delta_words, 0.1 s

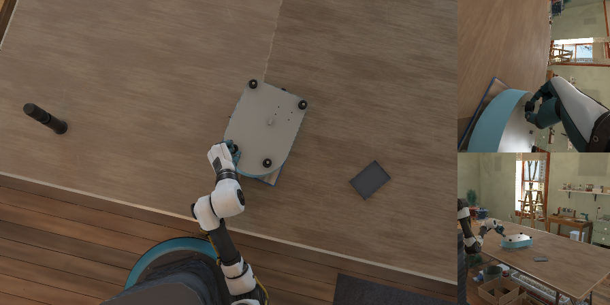R 13 1146 233, 48 71 52, -73 0 69, 12, tips 15 27 125, 15 63 126, 7 45 63, -10 43 56, -22 41 51. Base. Camera 1259, 0 98 19, 100 0 0

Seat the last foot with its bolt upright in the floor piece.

R right 1 down 4 away 2 tipaway 0 close 12t501510497i502490497r500500500l500500500 B500500500
